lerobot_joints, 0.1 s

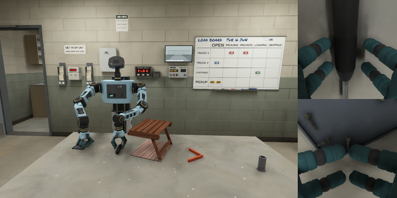R joints 64 16 -77 50 67 -78 -110, 579 -143 7, 0 0 -100, -81 59 0, 3, tips 19 -10 109, 19 9 109, -19 10 109, -19 -10 109. L joints 55 12 -57 55 49 -88 124, 572 121 24, 0 0 -100, 1 -100 0, 40, tips 19 28 131, 19 -28 131, -19 -28 131, -19 28 131. Torso joints 690. Base. Camera 1825 425 625, -98 -6 -18, -6 100 0
{"right_j1.pos": 64.0, "right_j2.pos": 15.8, "right_j3.pos": -77.4, "right_j4.pos": 49.9, "right_j5.pos": 67.4, "right_j6.pos": -77.7, "right_j7.pos": -110.2, "right_grip.pos": 3, "right_thumb_x.pos": 18.6, "right_thumb_y.pos": -9.7, "right_thumb_z.pos": 109.1, "right_index_x.pos": 18.6, "right_index_y.pos": 9.5, "right_index_z.pos": 108.8, "right_middle_x.pos": -18.6, "right_middle_y.pos": 9.8, "right_middle_z.pos": 108.8, "right_ring_x.pos": -18.6, "right_ring_y.pos": -9.7, "right_ring_z.pos": 108.8, "left_j1.pos": 55.3, "left_j2.pos": 11.8, "left_j3.pos": -56.6, "left_j4.pos": 54.6, "left_j5.pos": 48.6, "left_j6.pos": -87.9, "left_j7.pos": 124.0, "left_grip.pos": 36, "left_thumb_x.pos": 18.6, "left_thumb_y.pos": 27.7, "left_thumb_z.pos": 130.7, "left_index_x.pos": 18.6, "left_index_y.pos": -28.3, "left_index_z.pos": 131.4, "left_middle_x.pos": -18.6, "left_middle_y.pos": -27.9, "left_middle_z.pos": 131.4, "left_ring_x.pos": -18.6, "left_ring_y.pos": 27.7, "left_ring_z.pos": 131.0, "t1.pos": 690.0, "forward.pos": 0.0, "left.pos": 0.0, "turn_left.pos": 0.0}

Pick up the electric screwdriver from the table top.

{"right_j1.pos": 64.0, "right_j2.pos": 15.8, "right_j3.pos": -77.5, "right_j4.pos": 49.8, "right_j5.pos": 67.4, "right_j6.pos": -77.7, "right_j7.pos": -110.2, "right_grip.pos": 3, "right_thumb_x.pos": 18.6, "right_thumb_y.pos": -9.6, "right_thumb_z.pos": 109.2, "right_index_x.pos": 18.6, "right_index_y.pos": 9.7, "right_index_z.pos": 108.9, "right_middle_x.pos": -18.6, "right_middle_y.pos": 9.6, "right_middle_z.pos": 109.1, "right_ring_x.pos": -18.6, "right_ring_y.pos": -9.5, "right_ring_z.pos": 109.1, "left_j1.pos": 55.3, "left_j2.pos": 11.8, "left_j3.pos": -56.6, "left_j4.pos": 54.2, "left_j5.pos": 48.6, "left_j6.pos": -87.7, "left_j7.pos": 123.8, "left_grip.pos": 35, "left_thumb_x.pos": 18.6, "left_thumb_y.pos": 27.6, "left_thumb_z.pos": 130.8, "left_index_x.pos": 18.6, "left_index_y.pos": -28.2, "left_index_z.pos": 131.4, "left_middle_x.pos": -18.6, "left_middle_y.pos": -27.8, "left_middle_z.pos": 131.5, "left_ring_x.pos": -18.6, "left_ring_y.pos": 27.5, "left_ring_z.pos": 131.0, "t1.pos": 690.0, "forward.pos": 0.1, "left.pos": -0.2, "turn_left.pos": 0.0}
